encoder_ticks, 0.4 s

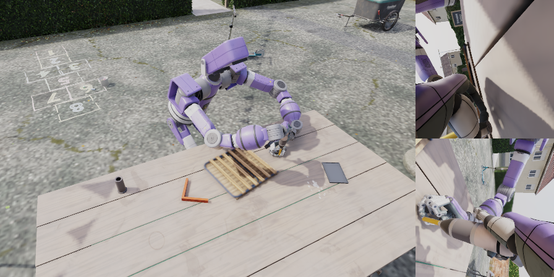R joints 100 14 -44 68 102 -76 -118, 622 72 198, 50 63 -59, -76 65 4, 0, tips 72 92 78, 21 34 81, 4 36 71, -12 43 47. L joints 99 45 -90 76 -25 55 5, 560 70 10, 54 -71 -45, 79 61 0, 0, tips 19 -40 105, 19 -53 107, 7 -44 68, -10 -41 61. Torso joints 320. Base. Camera 1062 -961 1063, -55 53 -64, 70 72 -1
3187,2208,1551,2817,3207,1185,710,0,72,92,78,21,34,81,4,36,71,-12,43,47,3169,2555,1023,2911,1763,2669,2109,0,19,-40,105,19,-53,107,7,-44,68,-10,-41,61,320,0,0,2048

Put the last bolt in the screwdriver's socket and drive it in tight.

3190,2208,1550,2817,3208,1182,714,0,65,95,81,21,32,74,5,37,64,-13,45,46,3165,2550,1023,2906,1762,2666,2106,0,19,-42,105,19,-52,106,7,-44,68,-10,-41,61,320,0,0,2048
